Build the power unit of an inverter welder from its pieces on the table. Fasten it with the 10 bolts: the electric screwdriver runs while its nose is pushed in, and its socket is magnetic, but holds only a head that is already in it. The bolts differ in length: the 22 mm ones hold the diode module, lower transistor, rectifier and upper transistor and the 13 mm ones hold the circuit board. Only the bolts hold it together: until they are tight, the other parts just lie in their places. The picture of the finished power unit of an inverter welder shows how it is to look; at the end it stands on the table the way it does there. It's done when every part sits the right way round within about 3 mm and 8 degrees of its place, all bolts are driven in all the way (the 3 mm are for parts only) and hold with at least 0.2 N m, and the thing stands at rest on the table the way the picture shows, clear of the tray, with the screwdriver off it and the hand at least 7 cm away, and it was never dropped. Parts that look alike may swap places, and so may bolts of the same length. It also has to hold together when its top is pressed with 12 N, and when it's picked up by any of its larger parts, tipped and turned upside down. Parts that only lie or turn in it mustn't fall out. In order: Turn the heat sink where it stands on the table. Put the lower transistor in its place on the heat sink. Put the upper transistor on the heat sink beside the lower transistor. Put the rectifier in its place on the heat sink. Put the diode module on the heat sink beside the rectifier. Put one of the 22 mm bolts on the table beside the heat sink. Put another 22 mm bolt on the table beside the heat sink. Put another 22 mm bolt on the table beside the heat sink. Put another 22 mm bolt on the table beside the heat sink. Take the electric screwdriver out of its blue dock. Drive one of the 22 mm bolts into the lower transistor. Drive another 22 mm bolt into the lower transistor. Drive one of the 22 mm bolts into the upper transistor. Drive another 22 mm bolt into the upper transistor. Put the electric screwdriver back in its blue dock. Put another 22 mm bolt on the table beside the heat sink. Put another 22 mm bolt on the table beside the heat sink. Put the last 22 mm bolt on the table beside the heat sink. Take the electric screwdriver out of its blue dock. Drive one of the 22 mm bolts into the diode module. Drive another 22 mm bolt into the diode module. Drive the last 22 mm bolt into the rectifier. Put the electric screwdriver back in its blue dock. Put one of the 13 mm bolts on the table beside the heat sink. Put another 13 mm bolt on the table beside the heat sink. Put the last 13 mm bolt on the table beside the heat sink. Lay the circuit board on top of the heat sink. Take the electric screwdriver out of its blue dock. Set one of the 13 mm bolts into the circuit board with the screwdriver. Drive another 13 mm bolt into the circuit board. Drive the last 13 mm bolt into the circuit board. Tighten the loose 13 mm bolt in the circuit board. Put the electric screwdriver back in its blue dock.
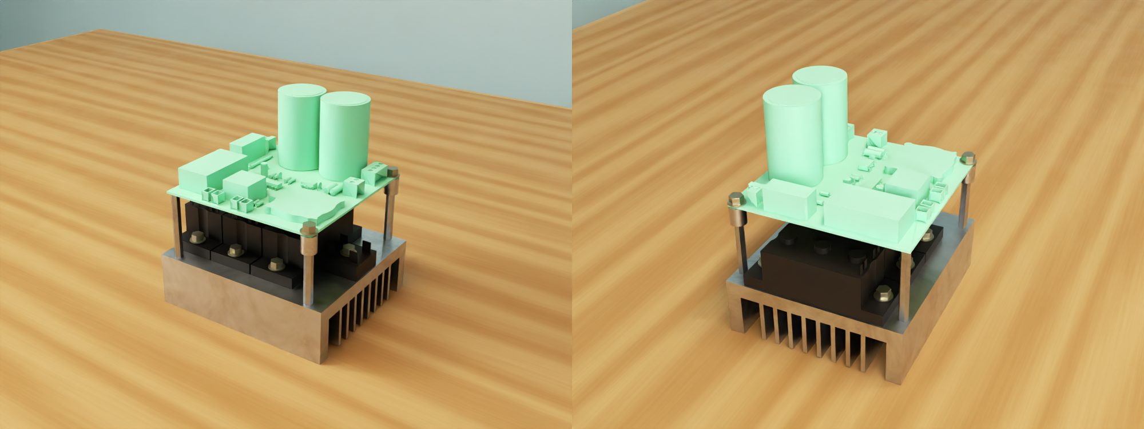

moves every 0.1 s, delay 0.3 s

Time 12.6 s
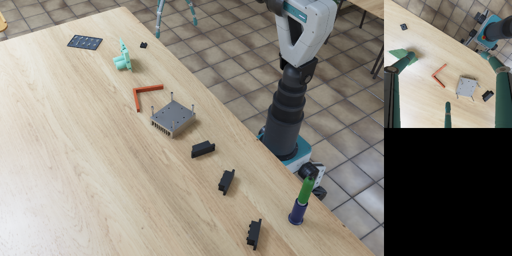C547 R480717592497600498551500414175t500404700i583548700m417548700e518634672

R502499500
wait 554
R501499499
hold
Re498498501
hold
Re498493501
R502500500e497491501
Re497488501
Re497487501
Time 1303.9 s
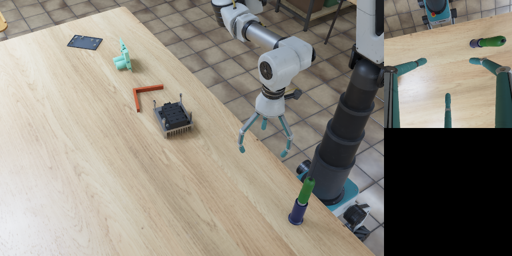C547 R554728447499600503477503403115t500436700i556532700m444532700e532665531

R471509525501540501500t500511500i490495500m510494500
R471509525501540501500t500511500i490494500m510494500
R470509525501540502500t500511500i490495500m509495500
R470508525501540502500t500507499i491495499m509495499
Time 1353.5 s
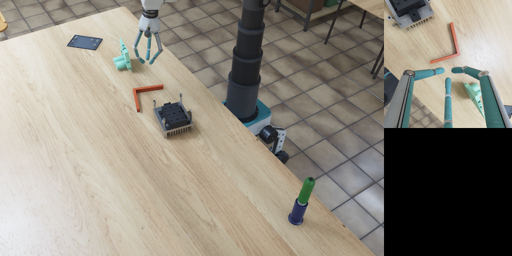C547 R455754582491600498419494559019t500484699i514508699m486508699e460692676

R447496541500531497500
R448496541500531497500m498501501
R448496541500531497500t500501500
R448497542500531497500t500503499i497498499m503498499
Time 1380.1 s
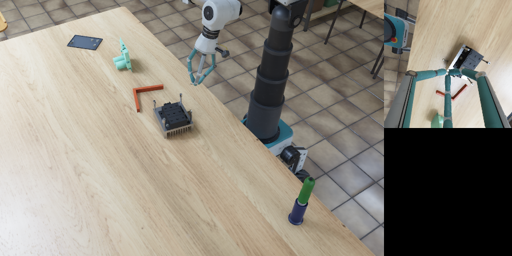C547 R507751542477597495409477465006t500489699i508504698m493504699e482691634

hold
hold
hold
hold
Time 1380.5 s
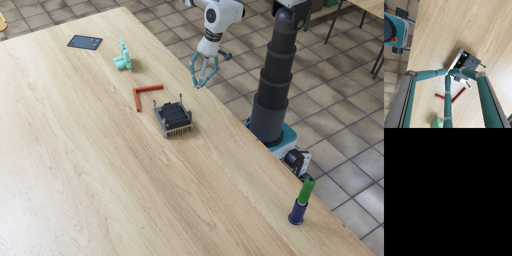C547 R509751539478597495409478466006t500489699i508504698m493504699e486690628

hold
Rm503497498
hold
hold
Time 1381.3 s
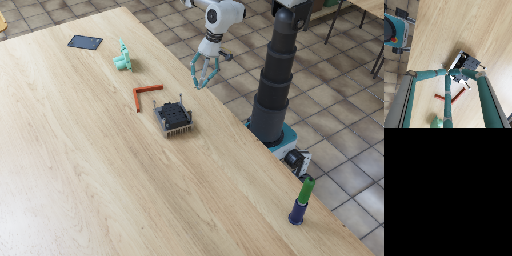C547 R509751538478597495409478466006t500489699i508504698m493503698e487691626

hold
R501501500
R501505500m502497499
R501513500
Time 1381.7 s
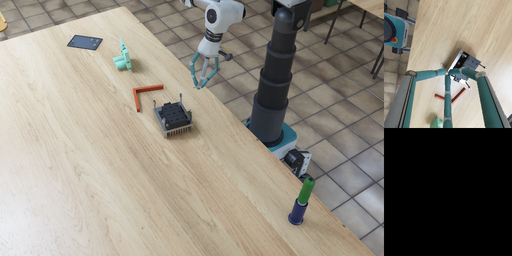C547 R509751538478597495409478466006t500489699i508504698m493503698e487691626

R500522500i498497499
R499531500m503498499
R498538499
R499541500e507511507
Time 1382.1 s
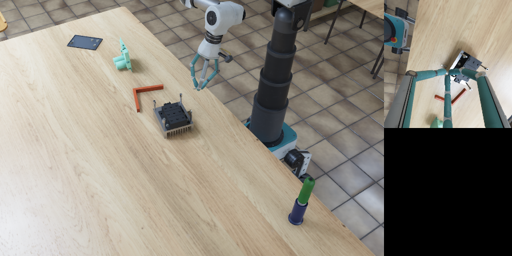C547 R509754538478597495409478465006t500489699i507504698m493503698e487691627

R499540500
R499533500i497498499
R500524500500501500500
R501514500
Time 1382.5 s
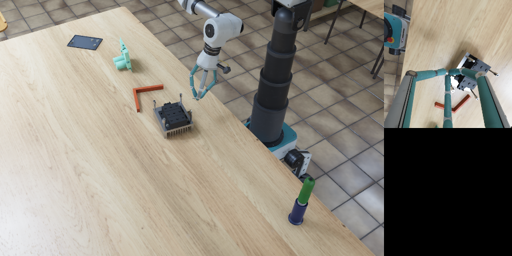C547 R508766538478597495409478466006t500489699i508504698m493503698e490695628

hold
R501502500
hold
hold
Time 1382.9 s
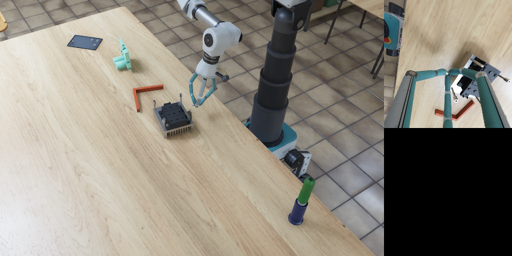C547 R508775538478597495409478466006t500489699i508504698m493504698e492698629

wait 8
Ri498497499
hold
hold
Rm502497499
hold
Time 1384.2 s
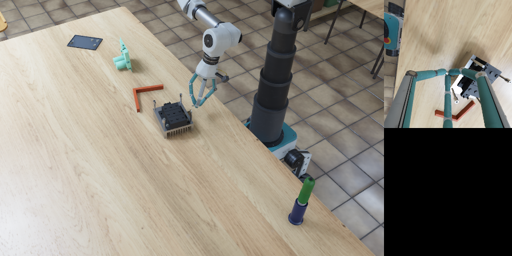C547 R508775538478597495408478466006t500489699i508504698m493504698e492698629

hold
Rm502498499
hold
hold
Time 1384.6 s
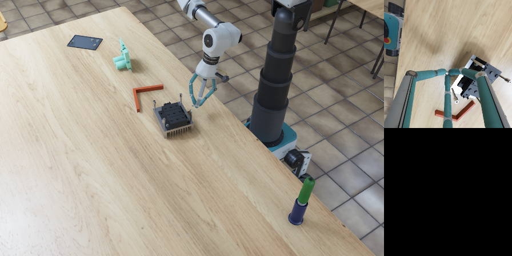C547 R508775538478597495408478466006t500489699i508504698m493503698e492698629

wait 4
Ri497498499
hold
hold
hold
Ri498497499
hold
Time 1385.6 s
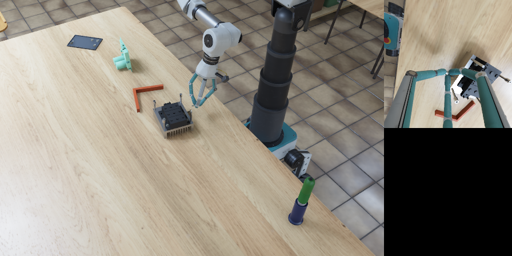C547 R508775538478597495408478466006t500489699i507504698m493503698e492698629

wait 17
Rt500504499
hold
hold
hold
hold
hold
hold
hold
hold
hold
hold
Ri497498499
hold
hold
hold
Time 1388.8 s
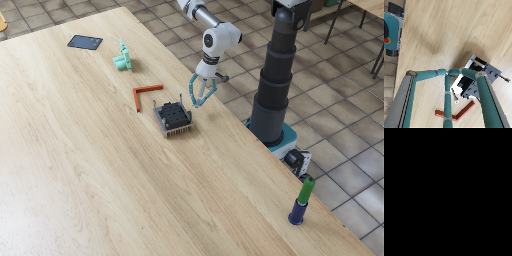C547 R508775538478597495408478466006t500489699i508504698m493503698e492698629

Ri498497499m503498500
hold
Rm503498499
hold
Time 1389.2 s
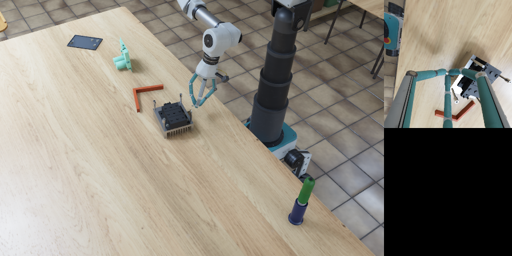C547 R508775538478597495408478466006t500489699i507504698m493504698e492698629

Ri497497499
Rm502498499
hold
hold
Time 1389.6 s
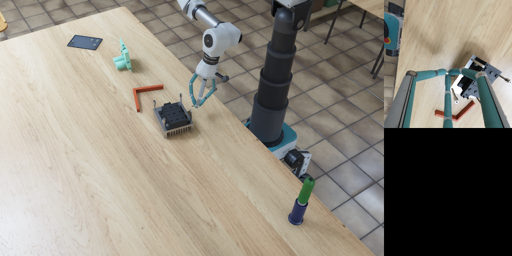C547 R508775538478597495408478466006t500489699i508504698m493504699e492698629

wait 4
R500503499
R498508498
R496516496500499500500
R494523495
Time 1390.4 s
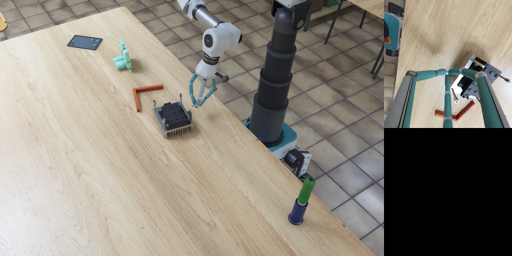C547 R508775538478597495408478466006t500489699i508504699m493504699e492698629

R493527495500499501500e504503498
R495524496i497498499
R497518497
R499511499
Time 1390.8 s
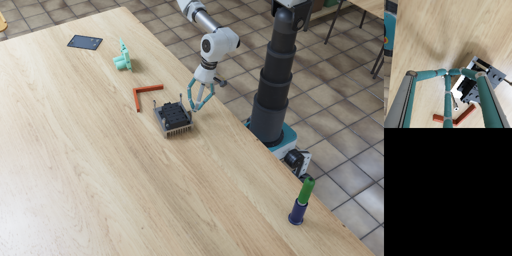C547 R506781537478598495409478466006t500489699i508504699m493504699e493699629

R500506500
Ri497497499
hold
hold
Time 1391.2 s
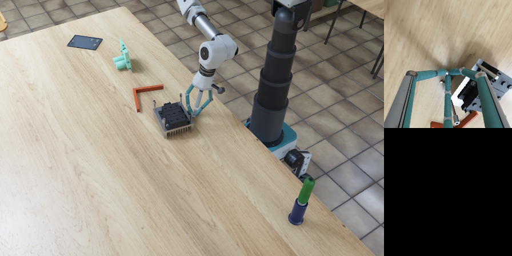C547 R505787536478597495409477465006t500489699i508505699m493504699e495700628

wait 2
Rt500503499
Rt500502499i499499499m501499499
Rt500500501i500500501m500500501
Rt500499500i501500500m499500500
Rt500498500i501501500m499501500
Rt500497499i502501499m498501499
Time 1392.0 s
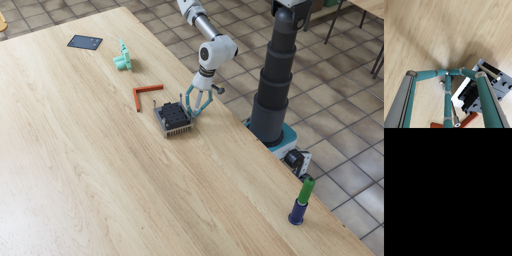C547 R505787536478597495409477465006t500489699i508505699m493504699e495700628

Rt500496500i503501500m497501500
Rt500493501i506503500m494503500
Rt500492502m494503501
Rt500491502
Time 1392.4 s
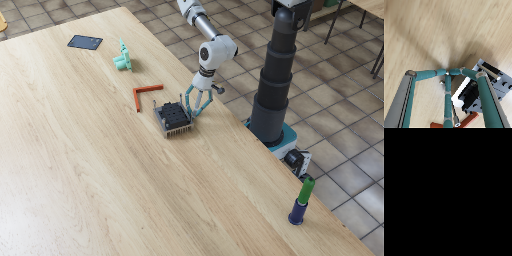C547 R505787536478597495409477465009t500488698i509506699m491505699e495700628

Rt500492502i502501501
Rt500492502m499501500
hold
Rt500492502
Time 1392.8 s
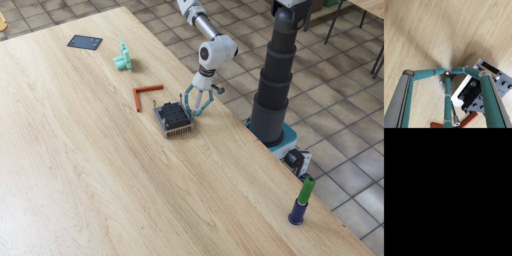C547 R504787536477597495409477465022t500483699i515509699m485508699e495700628

hold
hold
hold
hold
Rt500492502
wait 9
Rt500492503
hold
hold
hold
hold
hold
Rt500493501
hold
hold
hold
hold
hold
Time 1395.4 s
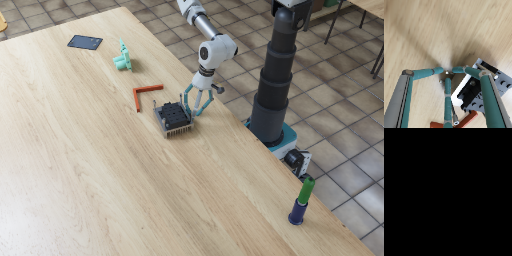C547 R504787536478597495409477465025t500480699i516509700m484509699e494700628

hold
hold
hold
hold
hold
hold
hold
hold
hold
hold
hold
hold
hold
Rt500493502
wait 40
R503500501
R503498501
R503492501
R503484501t500495501
R503471500500500500500t500499500
R502461500t500506499e489487501
R500453501500502500500t500507499
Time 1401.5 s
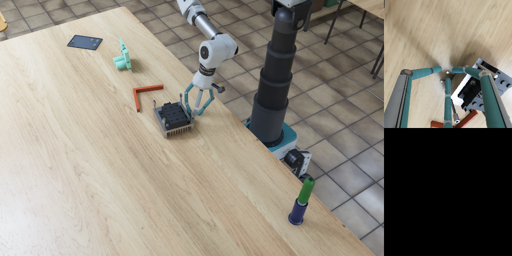C547 R505786537478597495409477465029t500474701i516509700m484509699e494700628

R496450503500504499500t500506499
R488453507499509498500
R479458511498515497500e487486514
R468469516497523496500
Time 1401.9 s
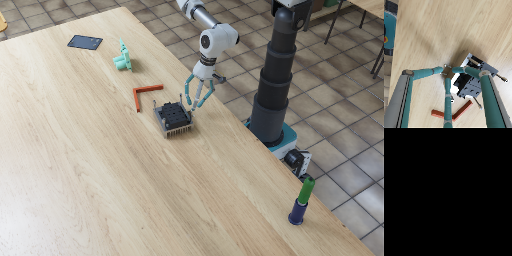C547 R505773537478597495409477466025t500480700i516509700m484509699e492697629

R458478520496529495500
R451486523496534494500
R447490526496537494500t500501500i499499500m501500500e495493532
R445492527496539494500
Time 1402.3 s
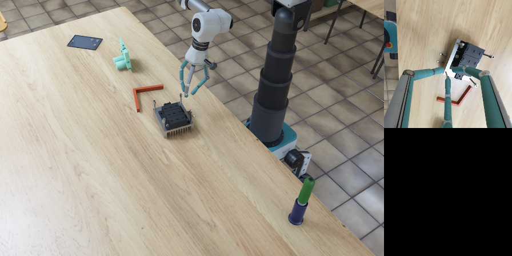C547 R497760541481598496403480485024t500481700i516509700m484509699e488693633

R444493527496539494500t500501500
R444493527496539494500i499500500m501499500
R444494527497539495500t500501500
R444494527497539495500i499500500m501499500e497492517
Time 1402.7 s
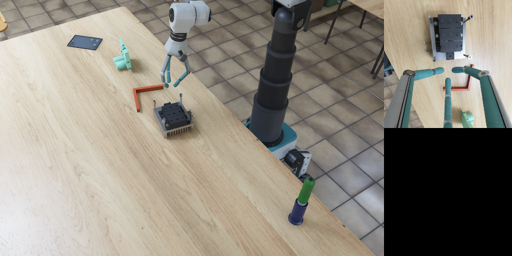C547 R480757549487599498405488528022t500482700i515508700m485509699e486691643

R443493526498540495500t500502500i499499500m501499500
R443493526498540495500
R444493526499540496500i499499500
R444494527499539496500m501500500
